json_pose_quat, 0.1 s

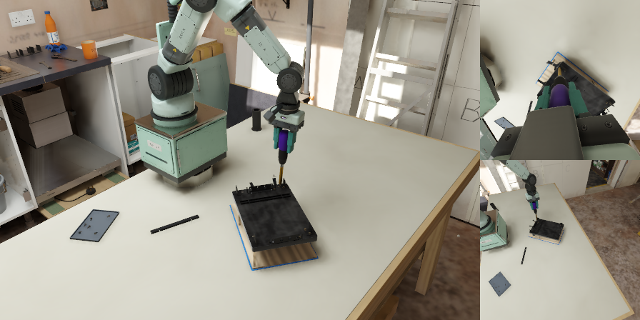R 400 61 225, -7 -1 -100, 98 19 -7, 34. Camera 1074 -875 838, -59 64 -50, 75 66 -3
{"arm": {"position": [0.400, 0.061, 0.225], "rotation": [0.025, -0.636, -0.771, 0.028], "gripper": 0.034}}

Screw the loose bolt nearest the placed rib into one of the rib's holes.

{"arm": {"rotation": [0.022, -0.637, -0.770, 0.027], "gripper": 0.024}}
